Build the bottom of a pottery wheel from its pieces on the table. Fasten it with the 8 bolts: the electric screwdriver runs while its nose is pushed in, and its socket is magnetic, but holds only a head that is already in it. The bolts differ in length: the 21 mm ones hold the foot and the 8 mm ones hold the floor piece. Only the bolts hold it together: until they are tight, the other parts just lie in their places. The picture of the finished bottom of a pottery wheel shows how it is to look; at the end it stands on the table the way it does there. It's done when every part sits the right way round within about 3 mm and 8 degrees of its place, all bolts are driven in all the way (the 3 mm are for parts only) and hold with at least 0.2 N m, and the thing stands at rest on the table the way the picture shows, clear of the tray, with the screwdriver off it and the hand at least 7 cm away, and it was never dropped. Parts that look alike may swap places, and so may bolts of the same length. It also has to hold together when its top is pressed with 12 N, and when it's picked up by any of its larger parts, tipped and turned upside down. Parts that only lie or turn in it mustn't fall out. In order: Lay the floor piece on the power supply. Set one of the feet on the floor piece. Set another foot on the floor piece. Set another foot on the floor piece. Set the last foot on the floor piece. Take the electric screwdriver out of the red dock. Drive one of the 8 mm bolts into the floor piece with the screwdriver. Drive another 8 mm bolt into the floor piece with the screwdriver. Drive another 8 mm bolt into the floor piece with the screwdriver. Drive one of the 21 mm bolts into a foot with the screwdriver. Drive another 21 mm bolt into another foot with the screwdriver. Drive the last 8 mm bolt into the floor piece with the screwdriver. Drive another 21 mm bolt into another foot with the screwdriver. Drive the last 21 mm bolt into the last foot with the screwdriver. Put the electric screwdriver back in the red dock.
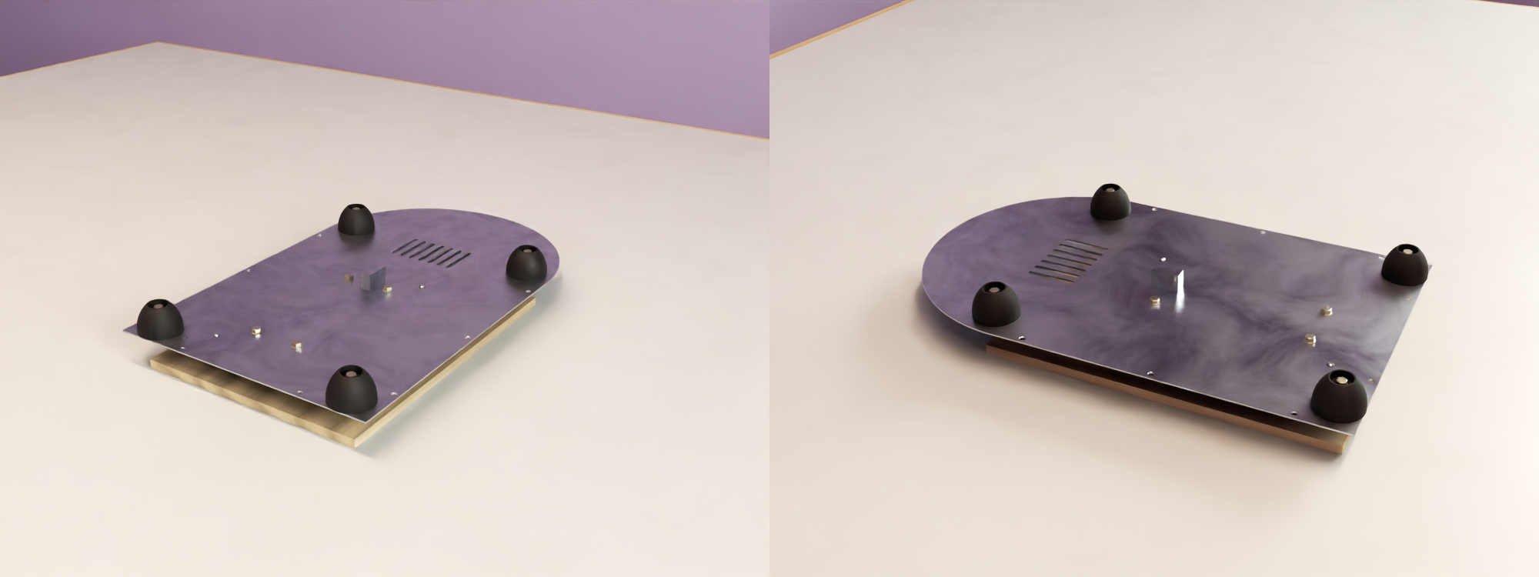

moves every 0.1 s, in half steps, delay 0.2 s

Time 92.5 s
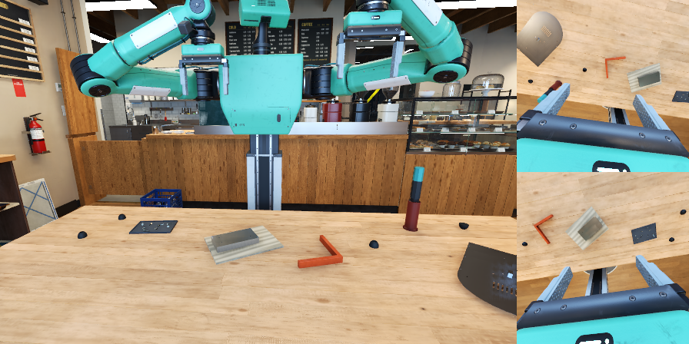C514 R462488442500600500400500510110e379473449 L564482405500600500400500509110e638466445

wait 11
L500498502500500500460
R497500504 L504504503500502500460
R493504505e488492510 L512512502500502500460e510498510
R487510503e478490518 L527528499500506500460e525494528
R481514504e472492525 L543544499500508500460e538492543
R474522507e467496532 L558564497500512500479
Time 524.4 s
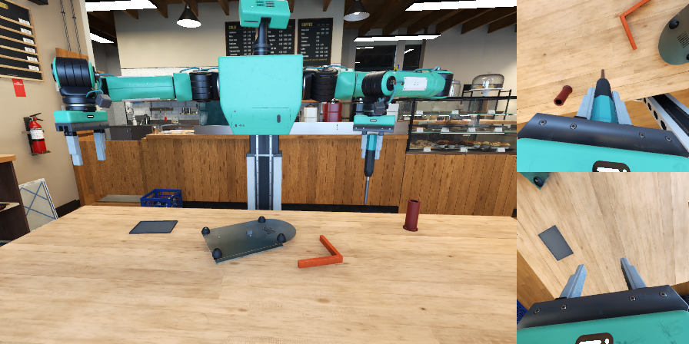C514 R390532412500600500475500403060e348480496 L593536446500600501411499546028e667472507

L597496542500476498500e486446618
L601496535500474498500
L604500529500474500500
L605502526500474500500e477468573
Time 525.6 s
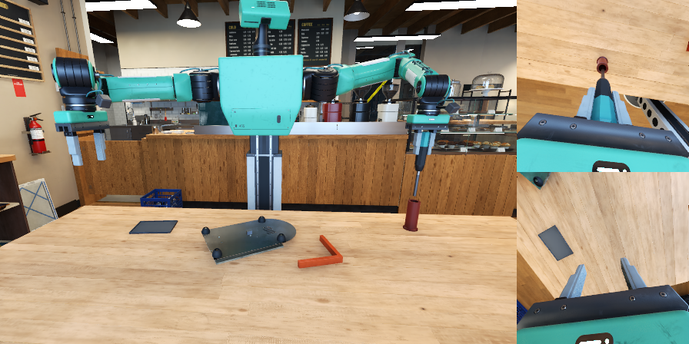C514 R390532412500600500475500403060e348480495 L640537460499600501400499509028e660453546

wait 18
L500500500
L498506500
L500518498
L500532498
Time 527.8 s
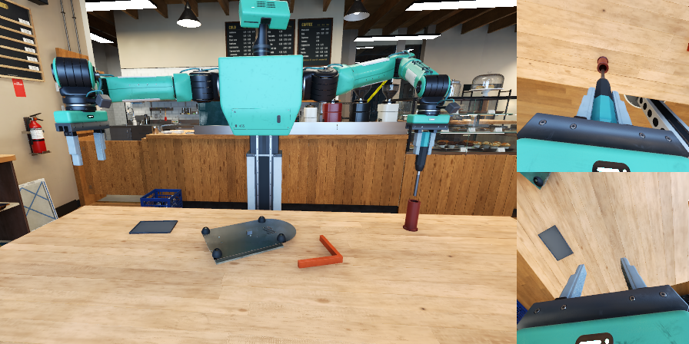C514 R390532412500600500475500403060e348480495 L640537460499600501400499509028e660453546

L500548498e509514477
L500560502
L500566502
L500568502
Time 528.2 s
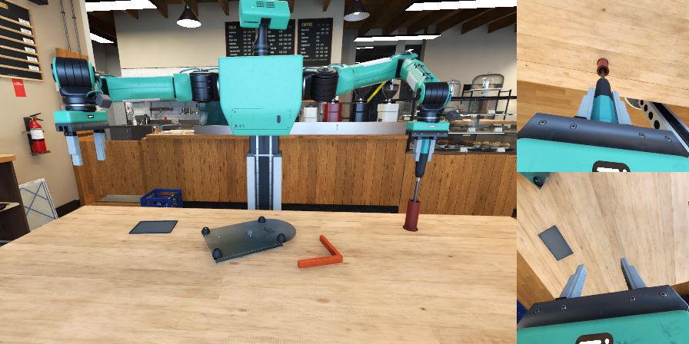C514 R390532412500600500475500403060e348481495 L641544459499600501400499509028e661454543

L499564504
L499558504
L499542504
L499528504
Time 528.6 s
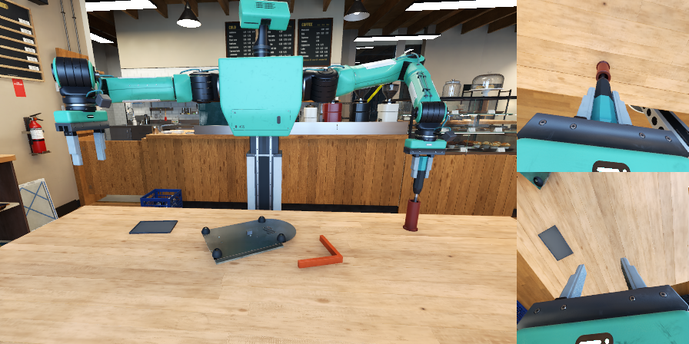C514 R390532412500600500475500403060e348481495 L641559459499600501400499509028e663457536

L499514504
L500506502
hold
L502500500498498500520
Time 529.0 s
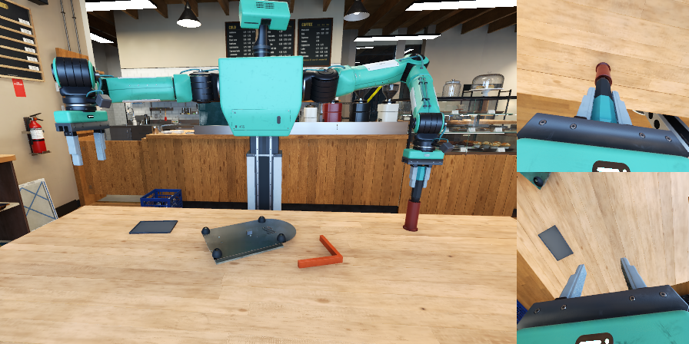C514 R390532412500600500475500403060e348481495 L640567460499600501400499509028e664458532

L502500500
hold
hold
hold
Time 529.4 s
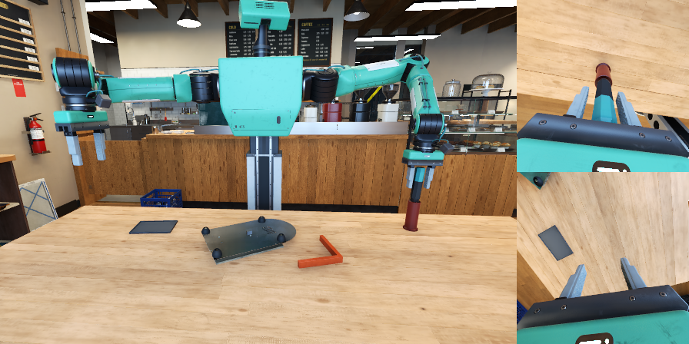C514 R390532412500600500475500403060e348481495 L641567460499600500400499508048e664458532

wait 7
L500494502
L498486502e501504506
L498472502
L500458502
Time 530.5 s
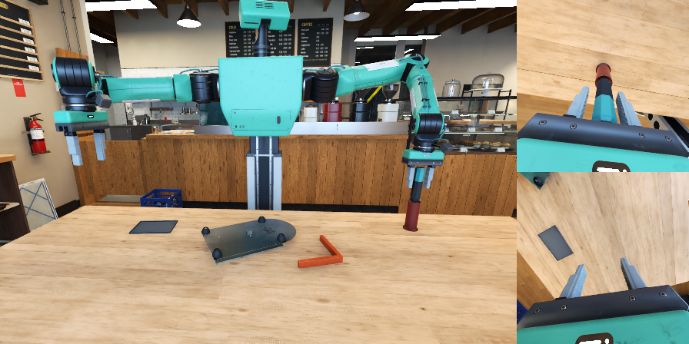C514 R390532412500600500475500403060e348481495 L641567460499600500400499508048e664458532

L501442504
L498426502
L498418502e488490536
L498416502
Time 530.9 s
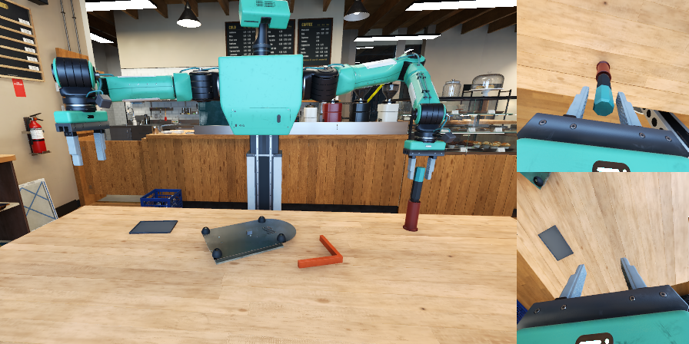C514 R390532412500600500475500403060e348480495 L641555460499600500400499508048e662455539

L500424502
L500436502
L500452502
L500468500
